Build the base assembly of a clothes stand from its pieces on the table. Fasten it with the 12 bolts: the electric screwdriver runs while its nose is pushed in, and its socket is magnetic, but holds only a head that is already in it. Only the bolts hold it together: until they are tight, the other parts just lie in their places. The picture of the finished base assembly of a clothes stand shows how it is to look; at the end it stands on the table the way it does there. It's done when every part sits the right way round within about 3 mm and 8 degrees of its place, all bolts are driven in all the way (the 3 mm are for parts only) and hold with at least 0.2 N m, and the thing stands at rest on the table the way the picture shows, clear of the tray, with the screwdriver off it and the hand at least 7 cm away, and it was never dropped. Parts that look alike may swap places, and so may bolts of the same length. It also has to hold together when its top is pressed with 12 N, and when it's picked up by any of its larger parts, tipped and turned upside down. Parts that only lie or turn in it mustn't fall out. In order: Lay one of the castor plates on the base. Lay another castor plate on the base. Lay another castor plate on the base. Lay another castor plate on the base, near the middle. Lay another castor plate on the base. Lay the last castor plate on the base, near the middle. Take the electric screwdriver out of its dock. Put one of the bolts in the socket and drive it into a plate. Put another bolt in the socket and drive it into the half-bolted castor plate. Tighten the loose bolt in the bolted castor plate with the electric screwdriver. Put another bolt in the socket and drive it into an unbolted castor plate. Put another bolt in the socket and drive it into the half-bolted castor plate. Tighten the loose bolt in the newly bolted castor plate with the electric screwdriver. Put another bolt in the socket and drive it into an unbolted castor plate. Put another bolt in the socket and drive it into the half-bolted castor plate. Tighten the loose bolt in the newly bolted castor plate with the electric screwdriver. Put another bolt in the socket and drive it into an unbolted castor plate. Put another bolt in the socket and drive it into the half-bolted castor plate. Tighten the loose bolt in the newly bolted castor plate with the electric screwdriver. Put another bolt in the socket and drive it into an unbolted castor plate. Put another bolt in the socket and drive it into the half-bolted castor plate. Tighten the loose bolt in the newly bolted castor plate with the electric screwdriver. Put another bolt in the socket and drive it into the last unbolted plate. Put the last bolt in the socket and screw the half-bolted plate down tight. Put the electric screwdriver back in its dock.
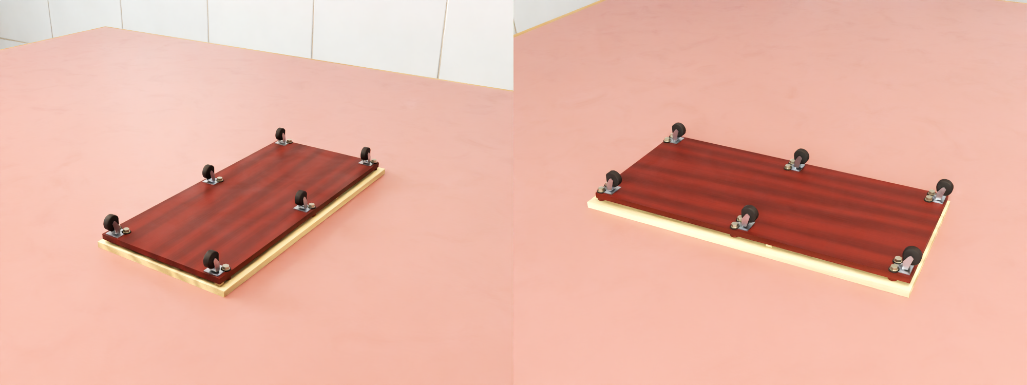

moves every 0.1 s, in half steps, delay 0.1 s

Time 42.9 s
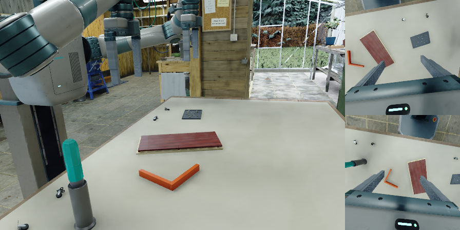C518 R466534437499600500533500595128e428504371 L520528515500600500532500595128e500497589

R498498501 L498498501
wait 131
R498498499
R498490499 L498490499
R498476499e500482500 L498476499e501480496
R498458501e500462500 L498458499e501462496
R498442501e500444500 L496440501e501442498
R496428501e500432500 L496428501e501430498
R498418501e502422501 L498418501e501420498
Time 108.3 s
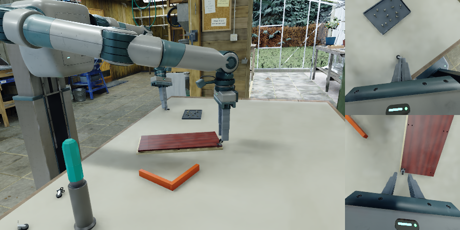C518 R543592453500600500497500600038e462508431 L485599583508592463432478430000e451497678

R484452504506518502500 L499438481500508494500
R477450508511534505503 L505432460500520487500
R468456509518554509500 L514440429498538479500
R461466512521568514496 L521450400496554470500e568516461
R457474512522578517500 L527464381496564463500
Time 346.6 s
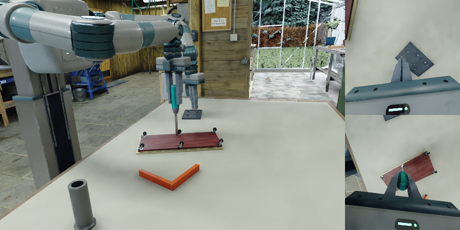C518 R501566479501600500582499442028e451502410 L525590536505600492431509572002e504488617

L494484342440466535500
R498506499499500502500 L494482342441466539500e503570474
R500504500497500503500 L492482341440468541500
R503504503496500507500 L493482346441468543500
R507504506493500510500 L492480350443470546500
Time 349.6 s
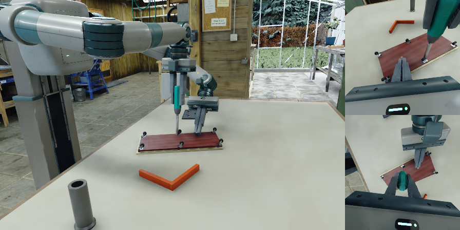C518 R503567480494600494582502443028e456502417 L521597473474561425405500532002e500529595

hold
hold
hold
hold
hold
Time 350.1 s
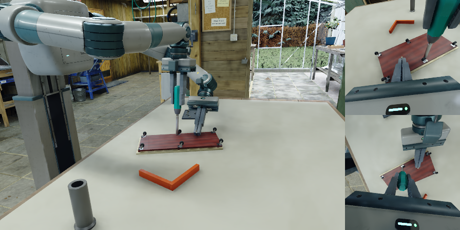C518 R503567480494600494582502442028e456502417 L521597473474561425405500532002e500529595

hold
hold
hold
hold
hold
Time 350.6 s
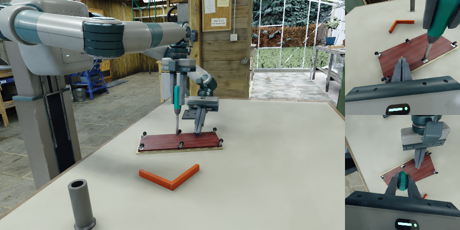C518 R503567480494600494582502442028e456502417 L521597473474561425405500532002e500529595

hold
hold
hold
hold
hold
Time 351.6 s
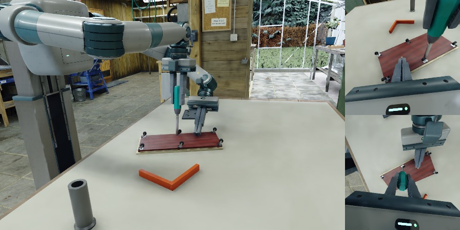C518 R503567480494600494582502443028e455502417 L521597473474561425405500532002e500529595

R490494493506502495500
R490492493506500495500
R490492493506500495500
R492490493506500495500 L498508501
R490486497504500495500
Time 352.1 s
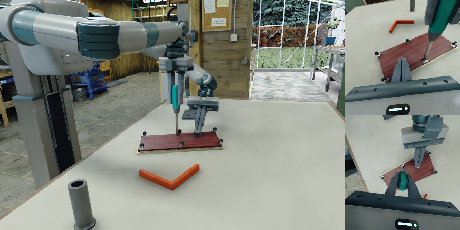C518 R502566479498600498582500442028e453502413 L521597473474561425405499532002e500529595

R491486504
R493490508
R497496512
R500498513
R501498511
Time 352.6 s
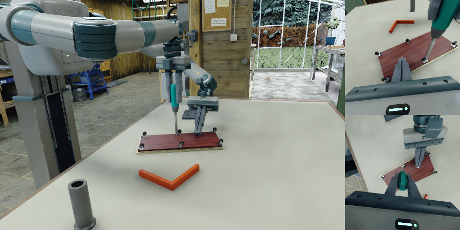C518 R501565480500600499582499442028e452502412 L521597473474561425405500532002e500529595

R500500508
R500502506
R498502506
R497502503
R496502501
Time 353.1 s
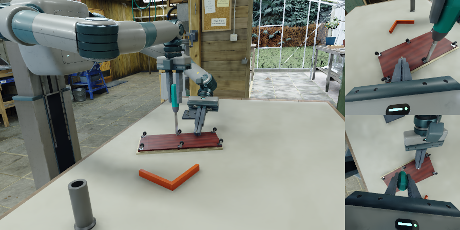C518 R501566482500600499582499442028e453503413 L521597473474561425405500532002e500529595

R497502497
R499502496502500501500
R501504496
R501506498
R499508502
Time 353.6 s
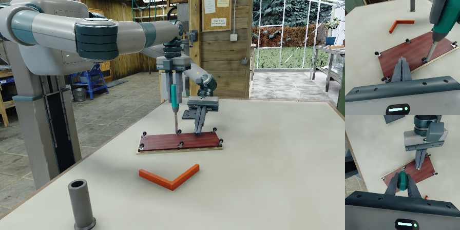C518 R501566481500600500582500442028e452503412 L521597473474561425405500532002e500529595

hold
R498504501
R496506501
R496506499
R497506497
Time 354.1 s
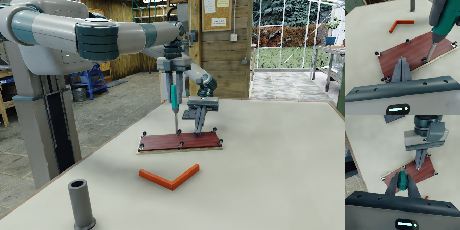C518 R501566482500600500582500442028e453503412 L521597473474561425405500532002e500529595

R499506498
R499508498
R498508499
R498508499
hold
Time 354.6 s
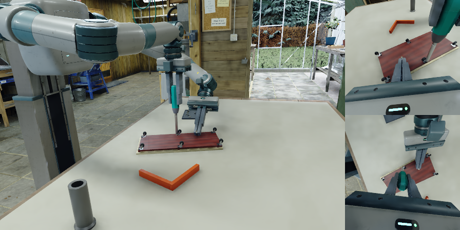C518 R501567481500600500582500442028e452504412 L521597473474561425405500532002e500529595

hold
hold
hold
R498506499
hold
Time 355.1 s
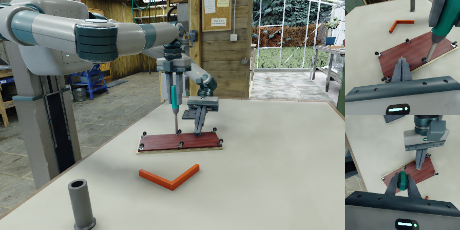C518 R501567481500600500582500442028e452504412 L521597473474561425405500532002e500529595

hold
hold
hold
hold
hold
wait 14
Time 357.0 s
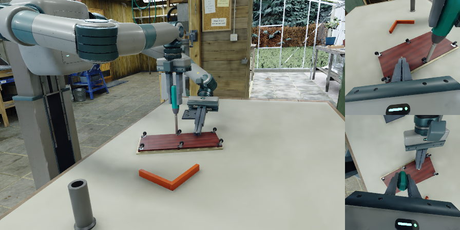C518 R501567481500600500582500442028e452504412 L521597473474561425405500532002e500529595

hold
hold
hold
hold
hold
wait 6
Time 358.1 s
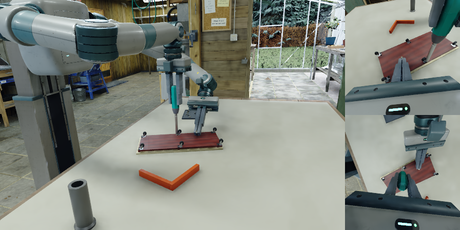C518 R501567481500600500582500442028e452504412 L521597473474561425405500532002e500529595

hold
hold
R498502499
R498500499
R498496499
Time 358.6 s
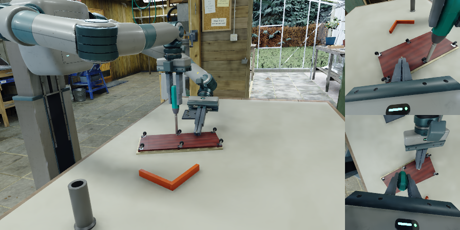C518 R501567481500600500582500442028e452504412 L521597473474561425405500532002e500529595

R498494499
R498492499
R498490499
R498484499
R498476501
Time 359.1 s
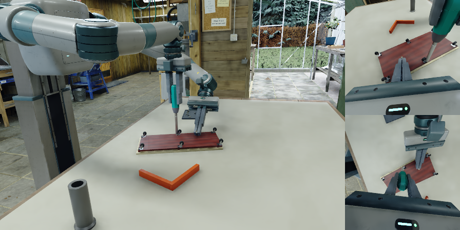C518 R501566481500600500582500442028e452503412 L521597473474561425405500532002e500529595

R496466501
R495462503
R495448494 L496496501
R495434482 L493480502498500499500e505486504
R496420455 L476464503491500504500
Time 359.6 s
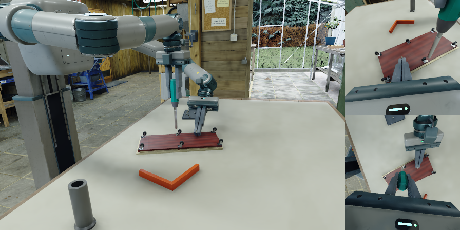C518 R501559481500600500582500442028e453500412 L521597473474561425405500532002e500529595

R500414429 L455450505477500506500
R501418417 L429446508466500511500
R502432421 L412448510456500514500
R502458442 L419456499461500513500
R504488466 L437468486470500510500
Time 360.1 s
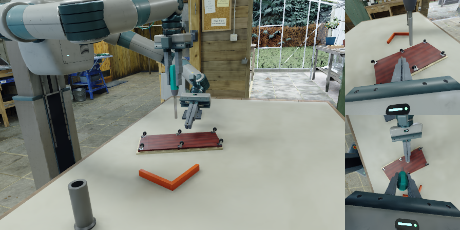C518 R501544467500600500582500442028e447490403 L509587474471544415405500532002e494535607

R502506486 L458482473
R502514494 L473492465
R501510498 L482498468
R498506499 L486498475
L489498480
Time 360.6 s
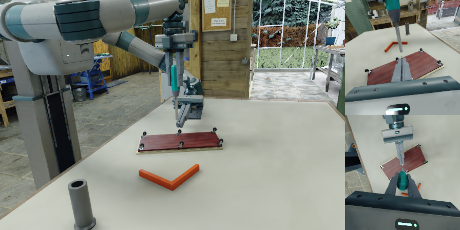C518 R502546465500600500582500442028e447491402 L503585469470536412405500532002e492540605

L492498485
L495498488
hold
hold
hold
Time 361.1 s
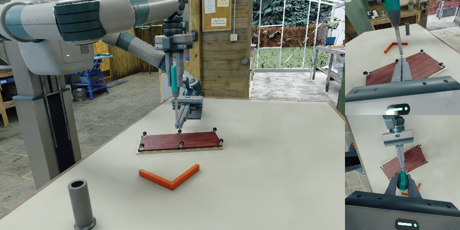C518 R502546465500600500582500442028e447491402 L502585467470536412405500532002e492540603

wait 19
R498500501
R499504502
R499506502
R500508500
R500506500
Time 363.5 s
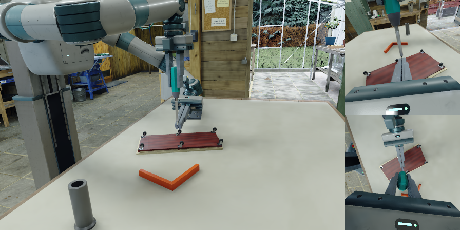C518 R502547466500600500582500442028e447492402 L502585466470536412405500532002e492540603

R500506500
R498504501
R498504501
hold
R498496501 L498496501
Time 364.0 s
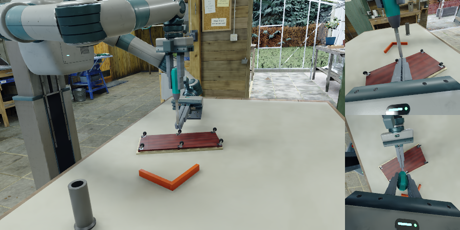C518 R502549466500600500582500442028e447492402 L502586467470537412405500532002e492540603

hold
hold
hold
hold
L498498499
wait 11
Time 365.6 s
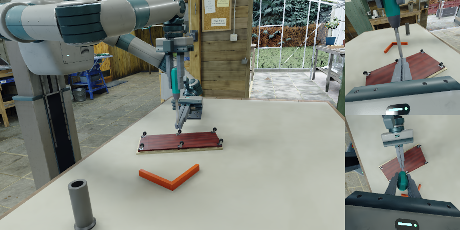C518 R502548466500600500582500442028e447492402 L502586467470536412405500532002e492540603

hold
R496498501
R496498501500484500500
R496498501500440500500
R496498499500396500500
R496498501500366500500
R498498501500354500500
R498498501500348500500
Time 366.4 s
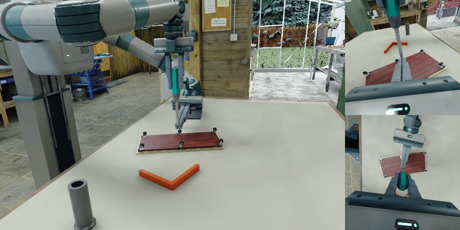C518 R502549466501600501600500492028e447492402 L502586467470536412405500532002e492540603

R495496503499382502500
R496496501500466500500
R496496501500554500500
R498496499500614500500
R501496498499640502500
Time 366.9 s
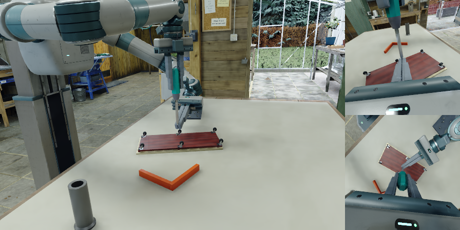C518 R502549466501600500596499528028e447492402 L502586467470536412405500532001e492540603

R502498501499650502500
R501498502500652500500
R497498503500654500500
R493498502501654498500
R492498498501654498500
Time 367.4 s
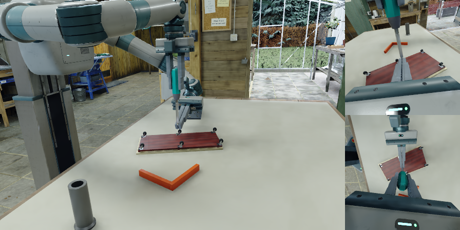C518 R502549466500600500575500434028e447493403 L502586467470536412405500532001e492540603

R495496496500620500500
R499496498502534501500
R500496500499446502500
R499496502499386502500
R499496502499376502500
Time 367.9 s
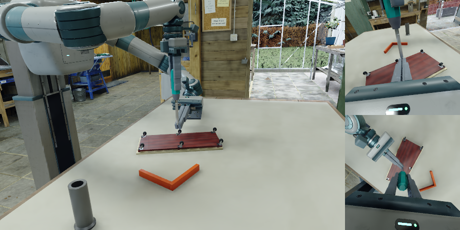C518 R502549466500600500545500411028e447494403 L502586466470536412405500532001e492540603

R498496501500410500500
hold
hold
hold
hold
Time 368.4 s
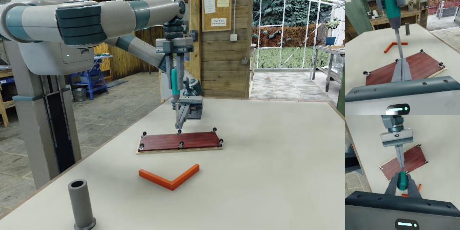C518 R502549466500600500581500442028e447493403 L502586467470536412405500532001e492540603

hold
hold
hold
hold
L498498499500500500514
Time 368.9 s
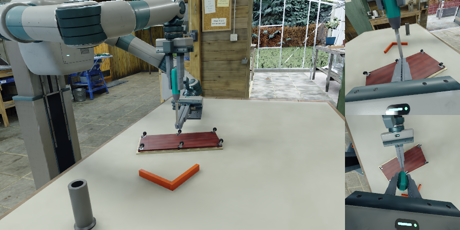C518 R502549466500600500582500442028e447493403 L502586467470536412405500532002e492540603

hold
hold
L498498501
hold
R498494501 L500494513
R498492501 L505488524
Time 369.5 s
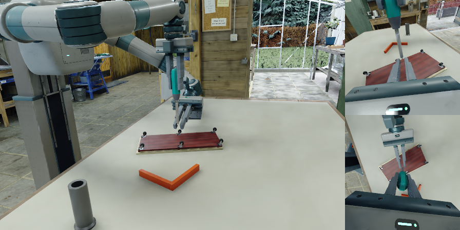C518 R502549466500600500582500442028e447493403 L502586467470536412405500532016e492540603

R498490501 L509484532
L511484534
L505488524
hold
L498496506
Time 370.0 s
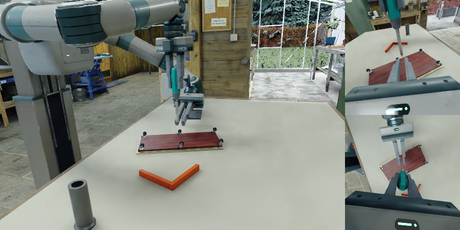C518 R502548466500600500582500442028e447493403 L504583472470536412405500532016e492539608

hold
hold
hold
hold
hold
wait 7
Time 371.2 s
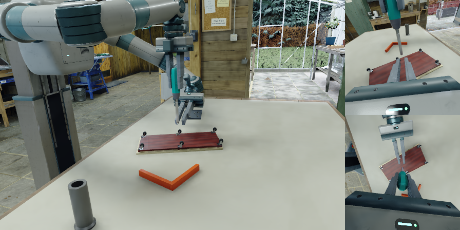C518 R502548466500600500582500442028e447493403 L504583472470536412405500532016e492539608

hold
hold
hold
hold
hold
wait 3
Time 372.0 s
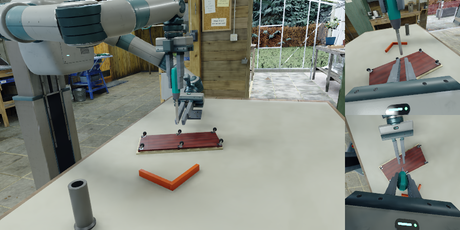C518 R502548466500600500582500442028e447493403 L504583472470536412405500532016e492539608

hold
hold
hold
hold
hold
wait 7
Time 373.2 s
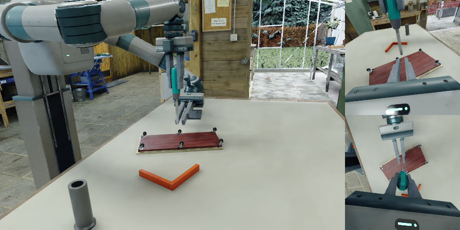C518 R502548466500600500582500442028e447493403 L504583472470536412405500532016e492539608

hold
hold
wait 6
L502494513504500501500
L507492531507502504505
L510492565525508514500
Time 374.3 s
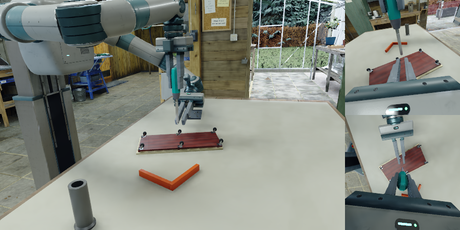C518 R502548466500600500582500442028e447493403 L504583473470537412405499532016e492537609

L509498598545514526509
R498502487 L510504628568512532500
R497510466 L512510645586508533505
R495522440 L515512654600496529500e552354499
R493532423 L519514658608484521505
